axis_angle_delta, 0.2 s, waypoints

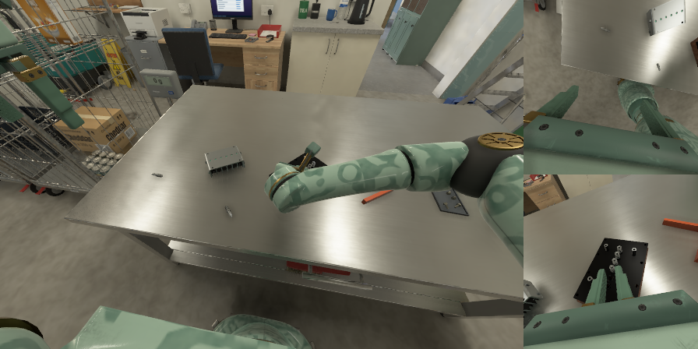R 556 -47 105, 80 -21 -57, -25 -97 0, 17. L 376 409 352, 0 0 -100, 0 -100 0, 110. Base. Head 10 50. Camera 186 13 507, 63 11 -77, 17 -99 0

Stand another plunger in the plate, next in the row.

base: 0.0 0.0 0.0
head: 0.3 0.0
